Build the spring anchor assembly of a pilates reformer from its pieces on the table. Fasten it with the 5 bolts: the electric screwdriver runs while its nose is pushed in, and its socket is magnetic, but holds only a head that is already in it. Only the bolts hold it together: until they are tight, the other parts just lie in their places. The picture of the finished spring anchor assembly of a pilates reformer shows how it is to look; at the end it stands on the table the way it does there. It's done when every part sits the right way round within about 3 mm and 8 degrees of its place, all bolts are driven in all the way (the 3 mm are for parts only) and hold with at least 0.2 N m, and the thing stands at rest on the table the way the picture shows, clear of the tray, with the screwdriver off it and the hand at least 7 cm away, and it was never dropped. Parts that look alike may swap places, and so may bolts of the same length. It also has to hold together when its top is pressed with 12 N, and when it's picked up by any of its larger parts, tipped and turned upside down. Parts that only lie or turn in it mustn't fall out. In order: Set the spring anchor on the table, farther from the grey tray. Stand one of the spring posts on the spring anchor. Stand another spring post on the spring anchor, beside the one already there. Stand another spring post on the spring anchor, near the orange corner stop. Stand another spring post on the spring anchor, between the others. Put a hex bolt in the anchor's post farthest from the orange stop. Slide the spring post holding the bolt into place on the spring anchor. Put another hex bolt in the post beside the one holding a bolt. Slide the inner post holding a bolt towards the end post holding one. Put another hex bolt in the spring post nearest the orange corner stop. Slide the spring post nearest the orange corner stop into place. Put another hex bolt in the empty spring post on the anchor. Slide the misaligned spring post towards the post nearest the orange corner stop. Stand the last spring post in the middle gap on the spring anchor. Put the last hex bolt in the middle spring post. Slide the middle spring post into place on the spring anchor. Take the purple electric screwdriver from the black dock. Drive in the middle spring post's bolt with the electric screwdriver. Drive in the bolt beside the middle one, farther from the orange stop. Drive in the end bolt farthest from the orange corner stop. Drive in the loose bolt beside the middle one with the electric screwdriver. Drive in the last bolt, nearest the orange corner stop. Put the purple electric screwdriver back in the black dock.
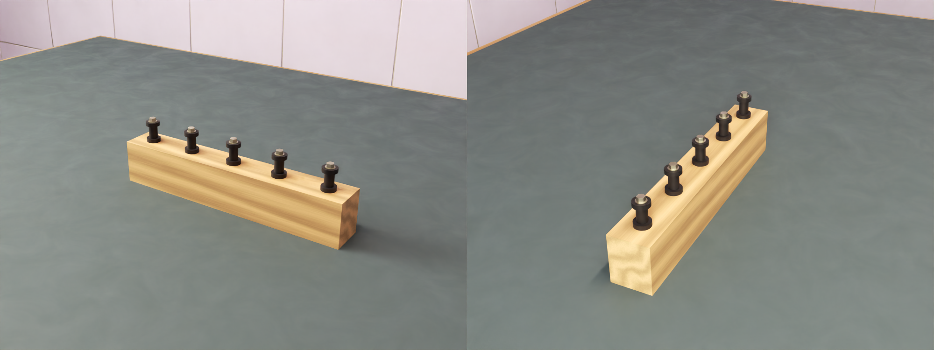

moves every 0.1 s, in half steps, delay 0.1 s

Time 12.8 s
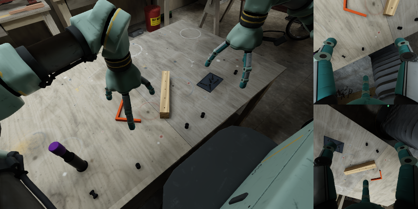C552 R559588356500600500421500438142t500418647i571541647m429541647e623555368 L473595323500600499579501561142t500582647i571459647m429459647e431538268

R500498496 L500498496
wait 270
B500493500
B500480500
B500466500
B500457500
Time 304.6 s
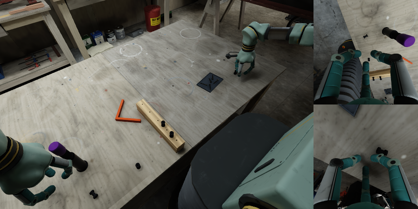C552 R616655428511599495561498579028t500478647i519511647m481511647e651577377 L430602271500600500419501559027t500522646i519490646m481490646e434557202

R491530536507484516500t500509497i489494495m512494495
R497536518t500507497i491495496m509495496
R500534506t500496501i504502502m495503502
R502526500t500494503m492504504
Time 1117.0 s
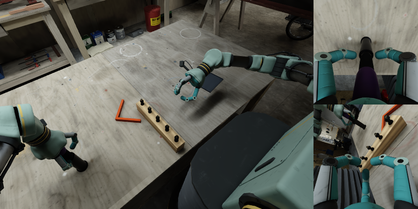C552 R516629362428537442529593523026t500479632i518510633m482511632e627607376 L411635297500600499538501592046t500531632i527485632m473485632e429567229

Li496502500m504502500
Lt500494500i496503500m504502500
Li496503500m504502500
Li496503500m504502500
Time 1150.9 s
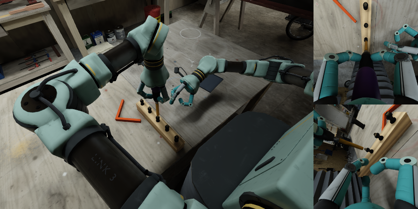C552 R510634357428537442529593523010t500500647i517510609m484510608e621610375 L493610343500600499538501592024t500521632i516490632m483490632e450555288

hold
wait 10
Li489507492
hold
hold
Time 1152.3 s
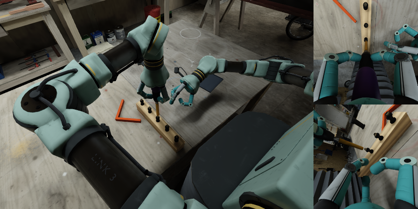C552 R510634357428537442529593523010t500500647i517510609m484510608e621610375 L493610343500600499538501592024t500521632i516490632m483490632e450555288

hold
hold
hold
hold
hold
hold
hold
hold
hold
hold
hold
hold
hold
hold
hold
hold
hold
hold
hold
hold
hold
hold
hold
hold
hold
hold
hold
hold
hold
hold
hold
hold
hold
hold
hold
hold
hold
hold
hold
hold
hold
hold
hold
hold
hold
Li488507491
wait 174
L500500498
L500504498
L498506498
L498508498
L498508498
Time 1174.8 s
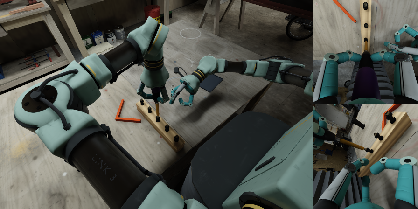C552 R510634357428537442529593523010t500500647i517510609m484510608e621610375 L493611343500600499538501592024t500521632i516490632m483490632e450556288

L500510496
L500512496e500520502
L502512496
L500514496t500493497m511507493
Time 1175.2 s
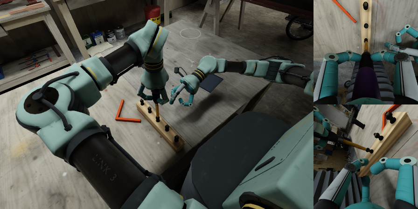C552 R510634357428537442529593523010t500500647i517510609m484510608e621611376 L492613343500600499538501592024t500521632i516490632m483490632e450558288

hold
L498510498
Li489507492
Lm511506493
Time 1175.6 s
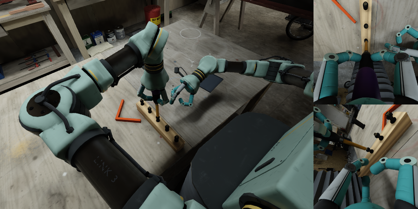C552 R510634357427537442529593523010t500500647i517510609m484510608e621611376 L492614343500600500538500592024t500521632i516490632m483490632e450559288

hold
hold
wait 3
L500502496
L500498496i489508492
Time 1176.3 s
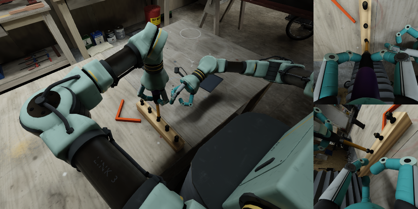C552 R510634357427537442529593523010t500500647i517510609m484510608e621611376 L493614343500600500538500592024t500521632i516490632m483491632e449559288

hold
hold
hold
Lm512505493
hold
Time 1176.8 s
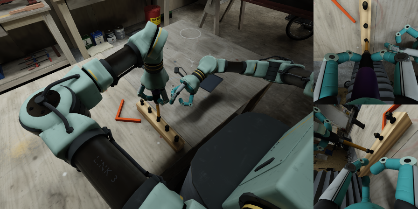C552 R510634357428537442529593523010t500500647i517510609m484510608e621611376 L493614343500600500538500592024t500521632i516490632m483491632e450559288

hold
hold
hold
hold
hold
Lt500493496
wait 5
Li489508492
hold
hold
hold
